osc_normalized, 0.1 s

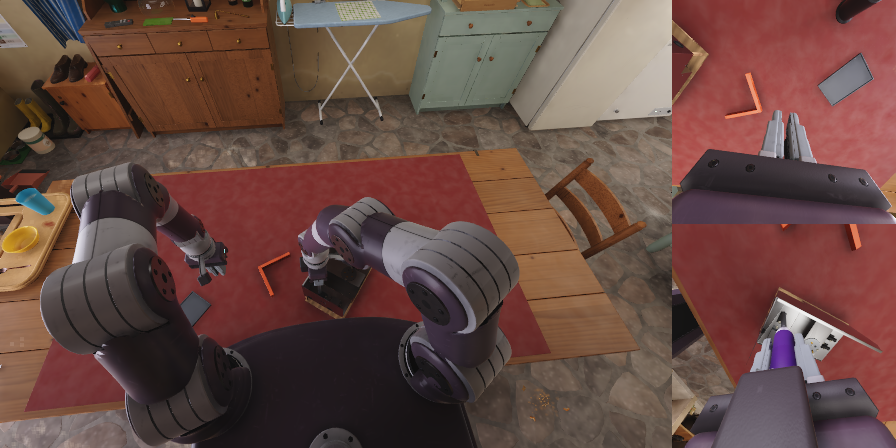R 357 2 974, 0 1 -100, 100 0 0, 31. L 401 292 1008, 0 0 -100, 0 100 0, 9. Base. Camera 12 -7 1808, 53 -7 -84, -13 -99 0

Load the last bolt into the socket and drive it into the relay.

[0.000, 0.000, 0.000, 0.000, 0.000, 0.000, 0.56, 0.000, 0.000, 0.000, 0.000, 0.000, 0.000, 0.79, 0.000, 0.000, 0.000]
